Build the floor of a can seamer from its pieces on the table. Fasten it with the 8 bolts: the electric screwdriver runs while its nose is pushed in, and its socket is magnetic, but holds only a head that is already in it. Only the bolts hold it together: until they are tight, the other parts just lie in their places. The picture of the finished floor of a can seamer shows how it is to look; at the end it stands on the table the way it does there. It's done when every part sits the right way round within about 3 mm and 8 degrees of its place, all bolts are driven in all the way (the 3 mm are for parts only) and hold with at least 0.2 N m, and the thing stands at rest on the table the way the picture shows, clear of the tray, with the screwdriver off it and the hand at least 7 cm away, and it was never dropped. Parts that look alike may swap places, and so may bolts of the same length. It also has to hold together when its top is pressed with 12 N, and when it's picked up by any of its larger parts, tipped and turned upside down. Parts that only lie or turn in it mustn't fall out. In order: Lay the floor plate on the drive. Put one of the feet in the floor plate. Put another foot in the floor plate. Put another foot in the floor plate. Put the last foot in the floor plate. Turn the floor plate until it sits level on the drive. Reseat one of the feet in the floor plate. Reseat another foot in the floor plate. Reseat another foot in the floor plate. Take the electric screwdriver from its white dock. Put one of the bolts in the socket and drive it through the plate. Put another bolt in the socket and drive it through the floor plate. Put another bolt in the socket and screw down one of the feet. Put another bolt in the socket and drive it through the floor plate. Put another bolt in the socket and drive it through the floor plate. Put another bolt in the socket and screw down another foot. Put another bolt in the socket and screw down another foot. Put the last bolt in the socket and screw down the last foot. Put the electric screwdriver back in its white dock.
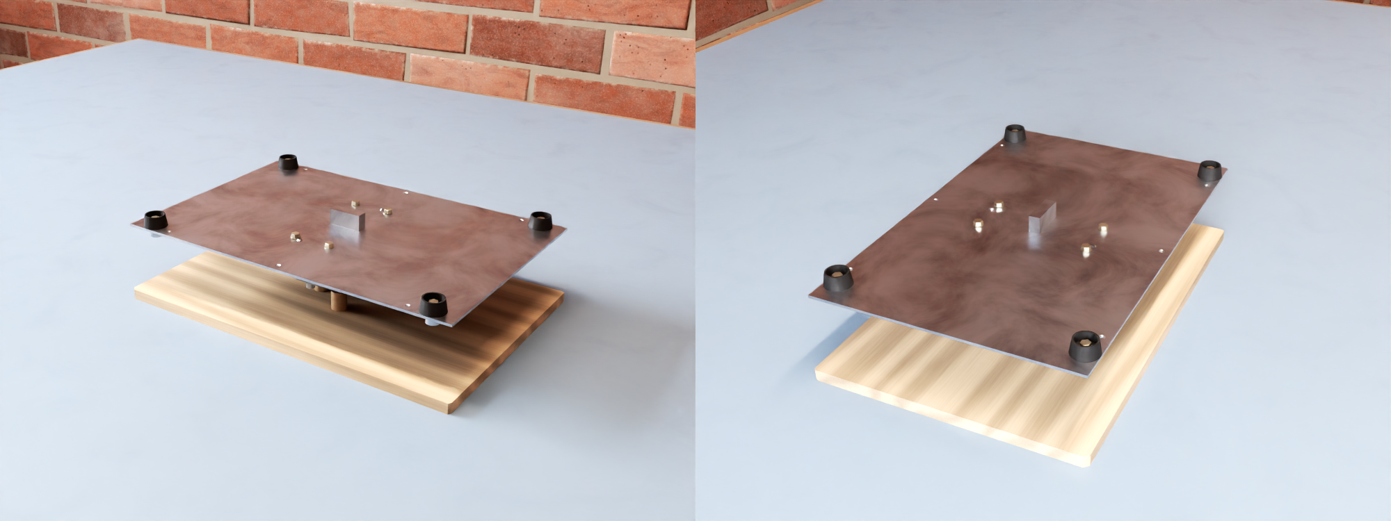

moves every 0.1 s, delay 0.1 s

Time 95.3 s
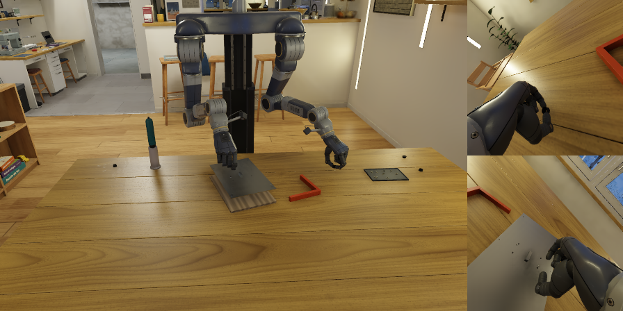C527 R490645517500600500528500404016t517526606i517569608m507544574r490540566l479539559e453625607 L601663543504600496442506581004t518468607i518441608m506457569r490459560l479460555e548617636

R449496504500513501500t500499500m500500498r500500498l500500498 L461489472500514500500
R449496504500513501500t500500499i500498499m500500497r500500497 L461489472500515500500
R449495505500513500500i500498499m500500497l500500497 L461489473500515500500
R450495505501513500500t500501500i500501500m500499500r500500501l501500500 L461490473500515500500
R451495504501512501500i500501501m500500503l500500502 L461489473500514500500
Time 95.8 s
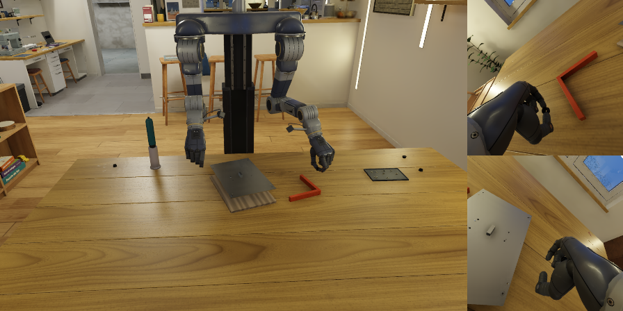C527 R462643519500600500504500400014t517526606i517566607m507544571r490540563l479539557e456623615 L580657528504600496466505594004t518468607i518441608m506457569r490459560l479460555e554620630

R454496504500511501500l500500502 L460489472500514501500
R463497503500510500500r500500502l500500502 L460489472500515501500
R474498503500507500500 L461489473500515500500
R488498502 L461488472500514500500
R497499501 L461488472500514500500
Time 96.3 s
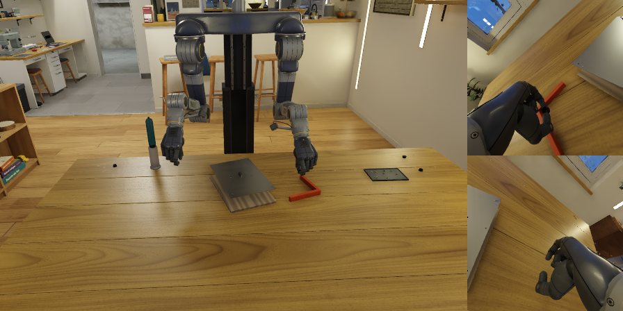C527 R445641520500600500490500401015t517526606i517567608m507544574r490540566l479539560e458623614 L558652512502600496493505600004t518468607i518441608m506457569r490459560l479460555e559624615

L460489472500515500500
L460490473500515501500
L462491474499514501500
L466495477499512500500
L476505483500508500500
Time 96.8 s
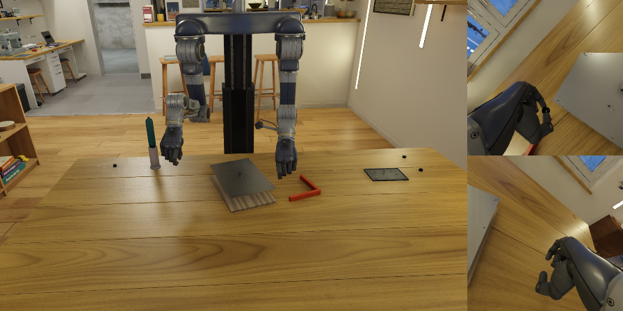C527 R445641520500600500490500401015t517526606i517567608m507544574r490540566l479539560e458624614 L537647497502600495519504598004t518468607i518441608m506457569r490459560l479460555e560624596

L486513491500505501500
L495513497
L500509501
L501504501499500500500
L501501501
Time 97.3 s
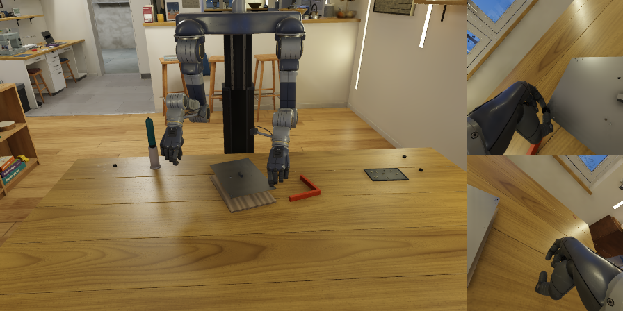C527 R445641520500600500490500401015t517526606i517567608m507544574r490540566l479539560e458623614 L533653495501600495523505597004t518468607i518441608m506457569r490459560l479460555e560624594

hold
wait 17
L500502501
L499505501
L499506501
L499504501
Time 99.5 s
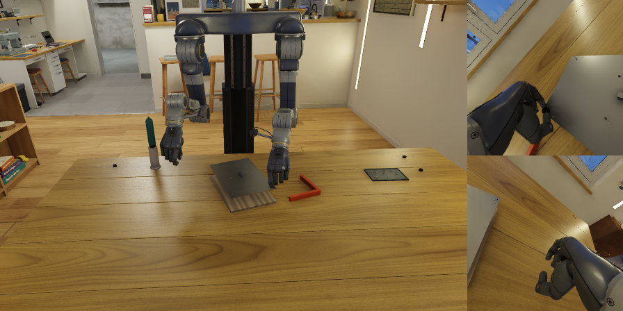C527 R445641520500600500490500401015t517526606i517567608m507544574r490540566l479539560e458624614 L533654495501600495523505597004t518468607i518441608m506457569r490459560l479460555e560624595

L500502501t500499499i500501499
Lt500501500i500499500
Lt500502500i500498500
Lt500504500i500497500
Lt500505501i499496500
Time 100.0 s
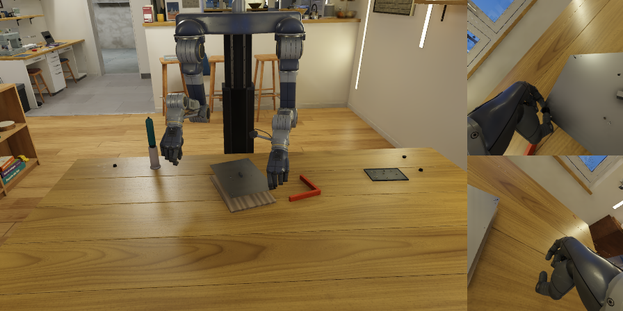C527 R445641520500600500490500401015t517526606i517567608m507544574r490540566l479539560e458624614 L533655495501600495523505597006t518469607i518440608m506457569r490459560l479460555e560624595

Lt500505500i499493500m500500502r500500502l500500501
Lt499503500m500500504r500501503l500500502
Lm500500504r500501504
Li500499499m500500503r500500502l500500502
Lm500500502r500500502l500501502
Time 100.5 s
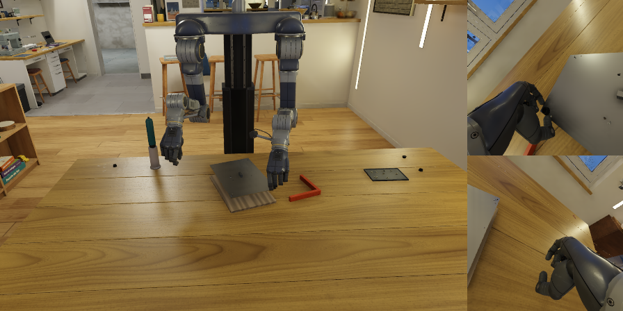C527 R445641520500600500490500401015t517526606i517567608m507544574r490540566l479539560e458624614 L533655495501600495523505597015t517474607i517432608m506457572r490460564l479460557e560624595

L501492501t500499500r500500502l500501502
L504482502
L507479504
L509482504
L507488503
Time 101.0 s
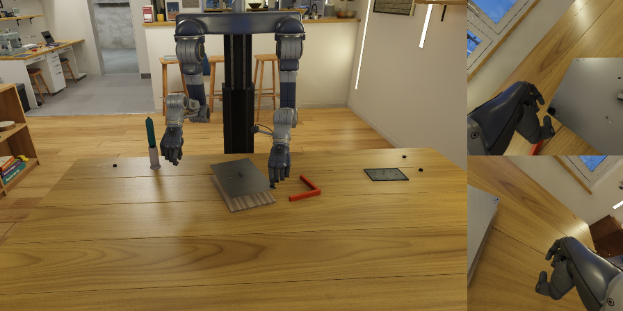C527 R445641520500600500490500401015t517526606i517567608m507544574r490540566l479539560e458624614 L535649496501600495524505597014t517473607i517432607m506457574r490460566l478461559e560624594

hold
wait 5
L500499501
hold
hold
hold
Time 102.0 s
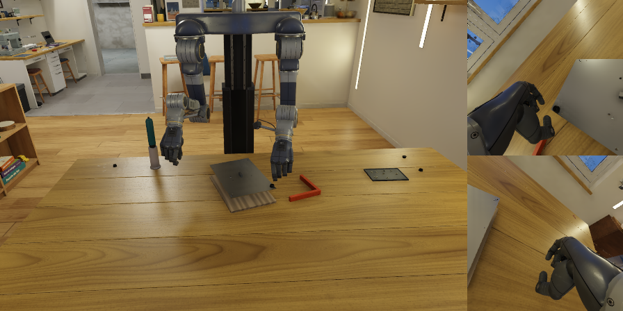C527 R445641520500600500490500401015t517526606i517567608m507544574r490540566l479539560e458624614 L536647496501600495523505597014t517473607i517432607m506457574r490460566l478461559e560624594

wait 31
R498495502 L506500503500498500500
R494485504501500501500 L518500507499496500500
R485480508502499501500 L529500511499493500500
R472484513503497502500 L535501513500491500500
R462490517504496502500 L538501513501490500500
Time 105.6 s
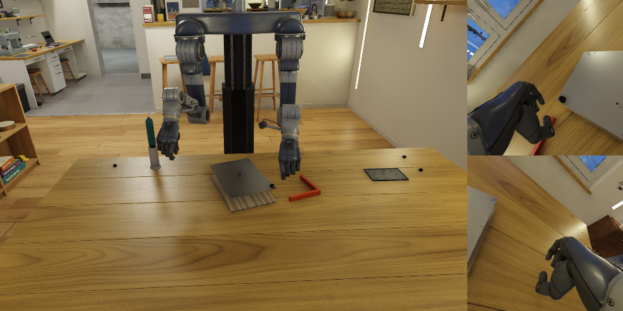C527 R438635523498600503492503400015t517526606i517567608m507544574r490540566l479539560e458624610 L547647500501600494514506599014t517473607i517432607m506457574r490460566l478461559e560625600

R458493520504496502500 L541501515500490500500
R457495521505495502500 L544501516500489500500
R458498522505495502500 L546501517500488500500
R459500523504496502500 L547501517500488500500
R459503524504496502500 L547501518500489500500
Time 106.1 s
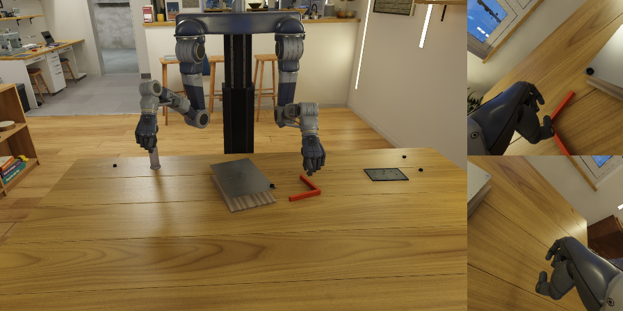C527 R415633535494599511500511401015t517526606i517567608m507544574r490540566l479539560e456625600 L571648508502600495493506600014t517473607i517432607m506457574r490460566l478461559e559625608

R460505525503496501500 L546501518500489500500
R461507526502497500500 L546501516500488500500
R462509526502498500500e487499491 L546501516500488499500
R462511525 L546501516500488499500
R462513526499501500500 L546501516500489500500
